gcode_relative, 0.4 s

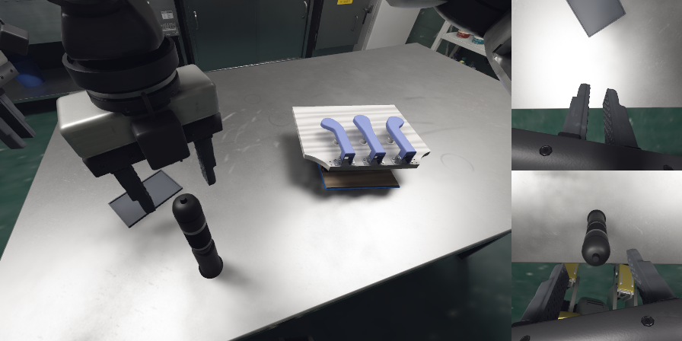R 289 72 1018, 1 0 -100, 47 -88 1, 64. L 429 350 994, 0 0 -100, -100 -1 0, 16. Base. Head -4 48. Camera 118 -6 1228, 67 -5 -74, -7 -100 0

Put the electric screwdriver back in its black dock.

T1 G91 G1 X-1.0 Y0.7 Z15.5
